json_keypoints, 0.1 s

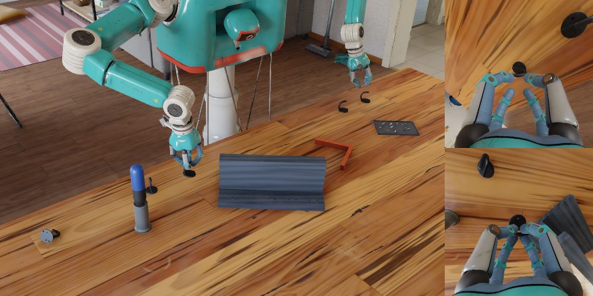R 360 -383 888, -8 14 -99, 61 79 7, 10, tips 0 -11 123, 12 0 123, 0 12 123, -12 0 123. L 242 516 842, 21 22 -95, 5 -97 -22, 26, tips 0 20 123, 20 0 123, 0 -19 123, -20 0 123. Base. Camera 1374 -1014 1702, -68 50 -54, 60 80 0
{"right": {"points": [369.4, -399.7, 1006.7, 351.0, -394.4, 887.3, 369.1, -370.9, 889.3], "thumb": [0.0, -11.5, 122.7], "index": [11.8, 0.0, 122.8], "middle": [0.0, 11.6, 122.9], "ring": [-11.6, 0.0, 122.7]}, "left": {"points": [216.8, 489.2, 956.1, 243.7, 493.8, 837.0, 241.3, 538.2, 846.9], "thumb": [0.0, 19.6, 122.9], "index": [19.6, 0.0, 123.0], "middle": [0.0, -19.4, 123.2], "ring": [-19.6, 0.0, 123.0]}, "base": [0.0, 0.0, 0.000]}

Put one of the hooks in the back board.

{"right": {"points": [418.0, -375.7, 1000.4, 397.2, -364.6, 882.3, 404.1, -346.0, 884.6], "thumb": [0.0, -7.5, 121.1], "index": [6.0, -2.0, 119.9], "middle": [0.0, 5.8, 120.5], "ring": [-5.7, -2.0, 119.8]}, "left": {"points": [216.8, 488.9, 956.4, 243.7, 493.5, 837.3, 241.3, 538.0, 847.2], "thumb": [0.0, 20.1, 123.6], "index": [19.5, 0.0, 123.5], "middle": [0.0, -19.3, 123.2], "ring": [-19.5, 0.0, 123.5]}}
